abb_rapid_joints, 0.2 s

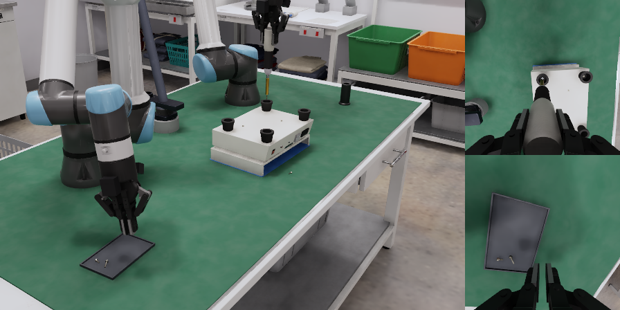R joints -50 0 135 146 84 -159, 457 -639 100, 20 -7 -98, 92 34 17, 8. L joints 25 -17 104 87 90 109, 340 143 352, 0 0 -100, 100 -10 0, 34. Camera 1165 -1284 704, -51 75 -43, 83 56 1
T_ROB_R: MoveAbsJ [-50.0,-0.2,134.6,145.9,83.8,-159.2], vmax, fine, tool0;
T_ROB_R: g_MoveTo 8.0;
T_ROB_L: MoveAbsJ [25.0,-16.8,103.7,87.3,90.3,109.3], vmax, fine, tool0;
T_ROB_L: g_MoveTo 34.4;

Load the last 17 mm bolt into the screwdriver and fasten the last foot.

T_ROB_R: MoveAbsJ [-51.7,0.9,133.9,144.4,89.4,-166.5], vmax, fine, tool0;
T_ROB_R: g_MoveTo 8.4;
T_ROB_L: MoveAbsJ [25.0,-16.8,103.5,87.1,90.4,109.3], vmax, fine, tool0;
T_ROB_L: g_MoveTo 24.6;
